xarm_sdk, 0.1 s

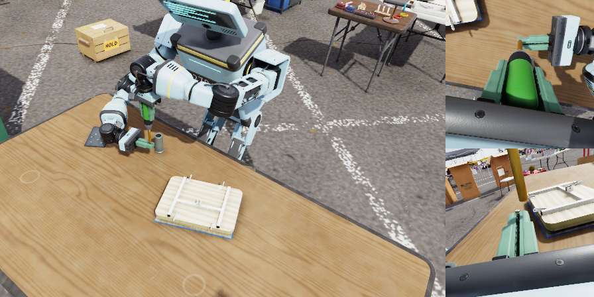R 462 -43 127, -27 96 2, 96 27 0, 3. L 472 -35 292, 0 0 -100, 1 -100 0, 33. Base. Camera 1232 803 1094, -64 -40 -65, -58 81 7
right.set_servo_cartesian([462.4, -42.6, 127.4, 0.0, -88.7, -74.1])
right.set_gripper_position(20)
left.set_servo_cartesian([471.6, -34.9, 292.0, -179.9, 0.3, 0.8])
left.set_gripper_position(254)
base.move(0.0, 0.0, 0.0)

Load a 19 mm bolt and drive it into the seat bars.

right.set_servo_cartesian([462.3, -42.5, 127.5, 1.5, -88.7, -75.6])
right.set_gripper_position(45)
left.set_servo_cartesian([466.0, -34.1, 288.9, -179.9, 0.3, 0.8])
left.set_gripper_position(176)
base.move(0.0, 0.1, 0.0)
